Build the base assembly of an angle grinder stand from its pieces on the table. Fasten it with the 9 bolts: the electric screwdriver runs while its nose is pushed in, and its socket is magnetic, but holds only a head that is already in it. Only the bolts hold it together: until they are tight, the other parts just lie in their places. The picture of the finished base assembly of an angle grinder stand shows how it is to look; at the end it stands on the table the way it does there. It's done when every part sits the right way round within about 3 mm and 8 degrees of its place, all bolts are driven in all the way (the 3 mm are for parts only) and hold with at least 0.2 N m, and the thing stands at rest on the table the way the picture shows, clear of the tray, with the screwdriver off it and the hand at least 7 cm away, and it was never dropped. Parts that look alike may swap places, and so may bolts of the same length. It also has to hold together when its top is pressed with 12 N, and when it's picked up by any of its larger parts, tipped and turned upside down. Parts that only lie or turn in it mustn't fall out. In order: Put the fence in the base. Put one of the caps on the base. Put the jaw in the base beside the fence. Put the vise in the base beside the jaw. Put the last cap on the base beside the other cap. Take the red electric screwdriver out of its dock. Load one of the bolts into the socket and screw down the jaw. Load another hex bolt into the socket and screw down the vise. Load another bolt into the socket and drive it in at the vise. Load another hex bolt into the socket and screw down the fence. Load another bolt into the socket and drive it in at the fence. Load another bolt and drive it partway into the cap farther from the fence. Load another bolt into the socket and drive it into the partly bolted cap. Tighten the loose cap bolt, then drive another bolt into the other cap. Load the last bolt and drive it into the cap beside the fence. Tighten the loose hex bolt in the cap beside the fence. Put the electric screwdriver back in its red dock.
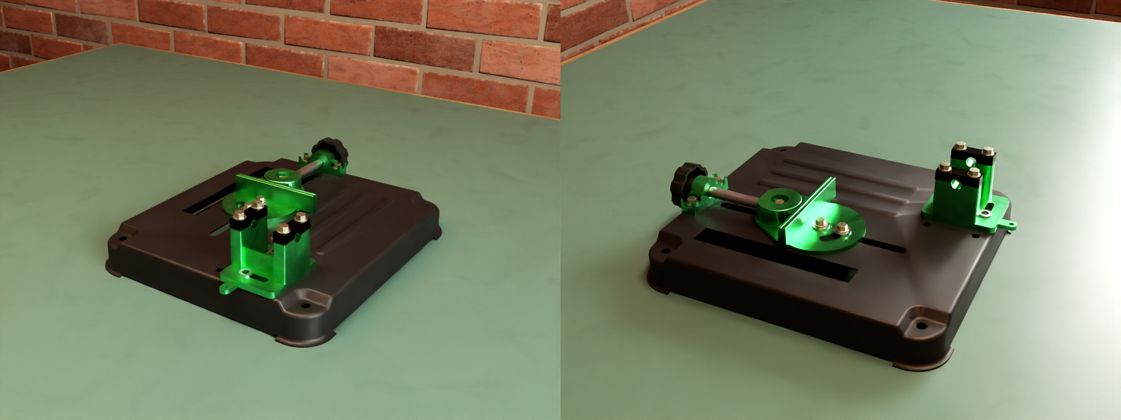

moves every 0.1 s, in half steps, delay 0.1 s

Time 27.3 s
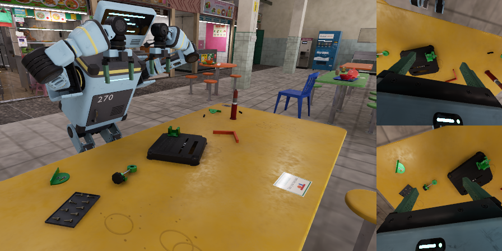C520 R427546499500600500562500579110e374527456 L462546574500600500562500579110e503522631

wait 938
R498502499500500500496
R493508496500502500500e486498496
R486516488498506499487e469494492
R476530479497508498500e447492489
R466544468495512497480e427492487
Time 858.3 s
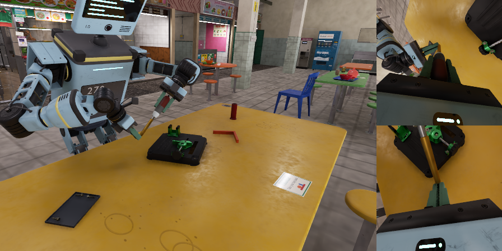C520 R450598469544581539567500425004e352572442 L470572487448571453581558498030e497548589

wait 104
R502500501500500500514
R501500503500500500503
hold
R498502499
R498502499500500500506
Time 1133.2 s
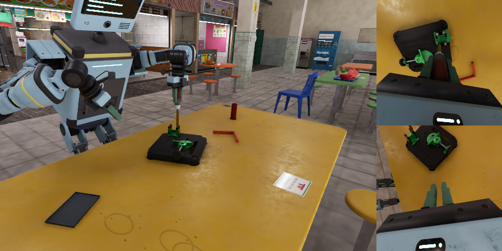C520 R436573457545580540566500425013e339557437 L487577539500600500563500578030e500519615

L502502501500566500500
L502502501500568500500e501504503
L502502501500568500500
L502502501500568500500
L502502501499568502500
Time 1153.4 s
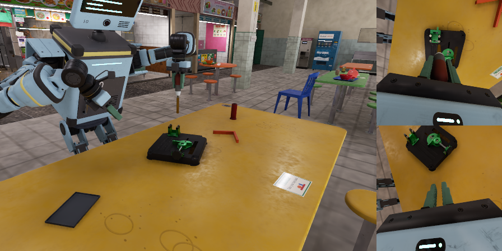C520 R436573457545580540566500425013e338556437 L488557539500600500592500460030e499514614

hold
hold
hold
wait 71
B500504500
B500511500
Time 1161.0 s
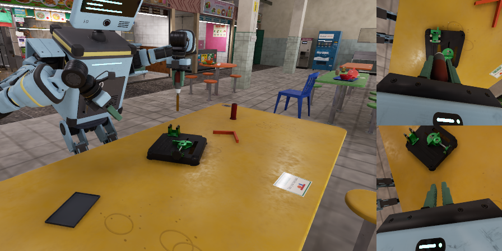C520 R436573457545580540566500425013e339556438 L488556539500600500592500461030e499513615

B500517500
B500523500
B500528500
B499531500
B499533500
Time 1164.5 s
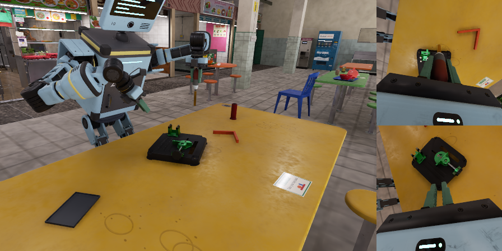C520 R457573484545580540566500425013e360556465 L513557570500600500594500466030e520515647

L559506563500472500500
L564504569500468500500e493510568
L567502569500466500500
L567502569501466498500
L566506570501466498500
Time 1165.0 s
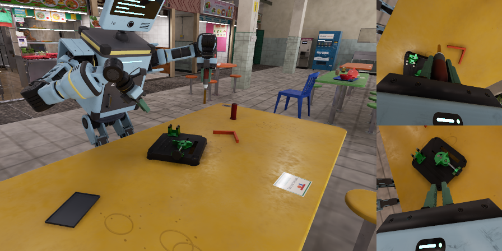C520 R457573484546580540566500425013e360556465 L529558588500600500600500495030e519518664

L566504570500466500500
L564504569500466500500e486506546
L566504570501466498500
L564504569501466498500
L565508572500466500500
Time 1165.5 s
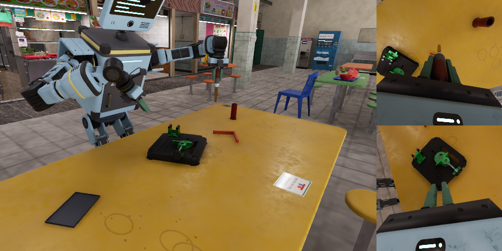C520 R457573484546580540566500425013e360555465 L548560608500600500596500527030e515521676

L567504573500466500500
L567504573501466498500
L566506570501466498500
L566506570500466500500
L566506570500466500500e498496503
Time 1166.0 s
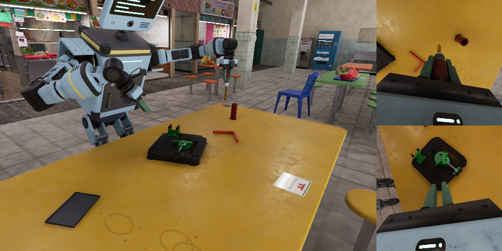C520 R457573484546580540566500425013e360555465 L566562628500600500582500557030e513524681

Re501506498 L563508568501468498500
L557510562499472497500e503500495
L546518550501478498500
L535516530501484498500
L521522516501490498500
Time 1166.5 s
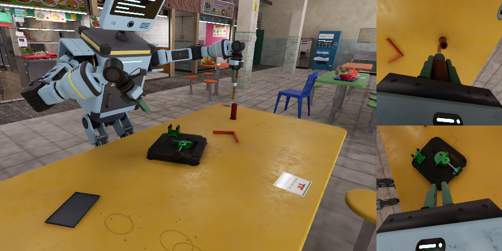C520 R457573484546580540566500425013e360556465 L581565645500600500564500577030e514524679

L510514507
L503508502
hold
hold
hold
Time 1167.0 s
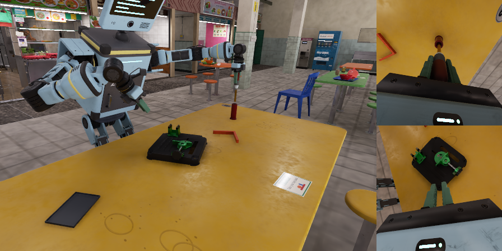C520 R457573484545580540566500425013e360556465 L583569646501600500562499578030e514525679

L498498499
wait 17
L500500500
L500504500
L500514500
L499528502
L499542502
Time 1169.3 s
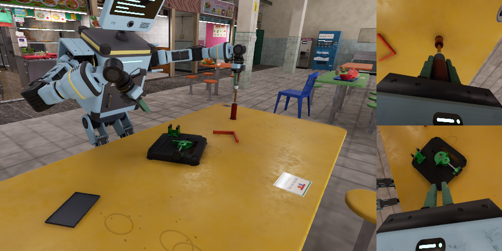C520 R457573484545580540566500425013e360556465 L583571646500600500562499578030e514526680

L499554502
L502560501
L500560500
L500552500
L500544500e502506497
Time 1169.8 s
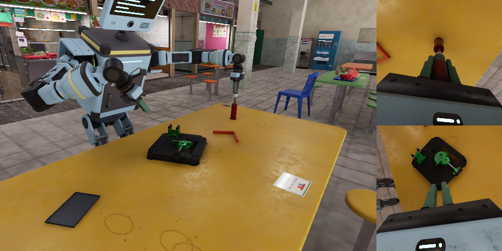C520 R457573484545580540566500425013e360556465 L583585646500600500562499578030e514531681

Re501504498 L501538498
L499534497e502508497
L497532501
L501516498
L496520502
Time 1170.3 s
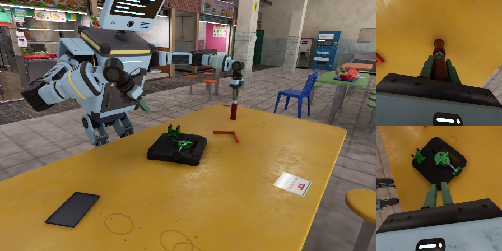C520 R457573484546580540566500425013e360555465 L583597646501600500562499578030e514533680

L500506500
L500502500
hold
hold
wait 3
L498500499499500502520
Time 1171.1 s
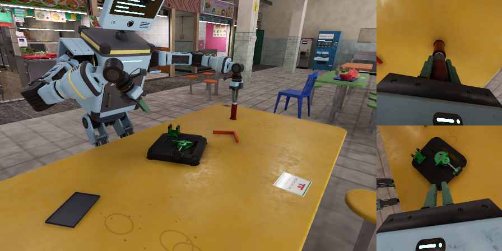C520 R457573484545580540566500425013e360555465 L583599646501600500562499578030e514534680

hold
hold
hold
hold
L499492502
L499478502
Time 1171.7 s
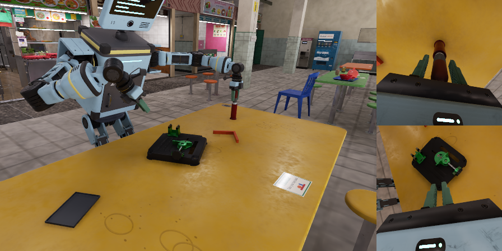C520 R457573484545580540566500425013e360555465 L583599646500600500562500578050e514534680

L500458500
L502442501
L501432503
L501428503
L500432500
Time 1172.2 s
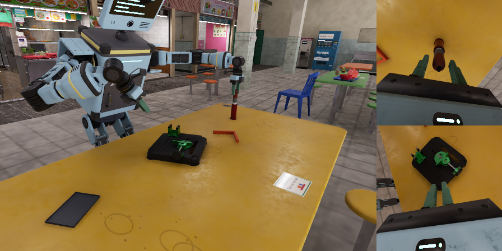C520 R457573484545580540566500425013e360555465 L583584647500600500562500578050e514530681

L499438497
L499454497e502478494
Re502506497 L501472498
L500488500e501494498
L499498502
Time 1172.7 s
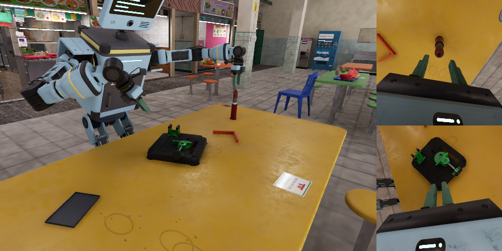C520 R457574484545580540566500425013e360556465 L583572646500600500562500578050e514527680

hold
hold
hold
hold
hold
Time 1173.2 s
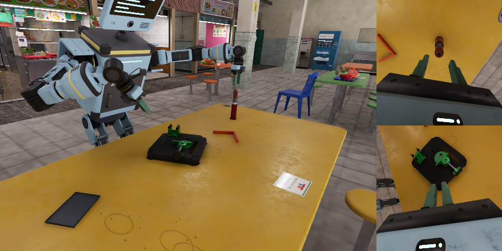C520 R457573484545580540566500425013e360555465 L583572646500600500562500578050e514526680

hold
hold
hold
hold
hold
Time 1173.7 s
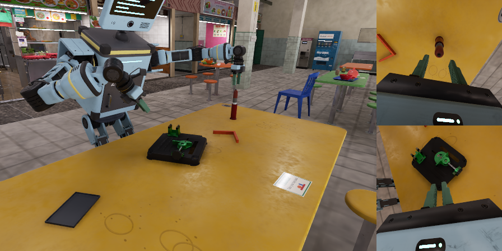C520 R457573484545580540566500425013e360555465 L583572646500600500562500578050e514526680

done
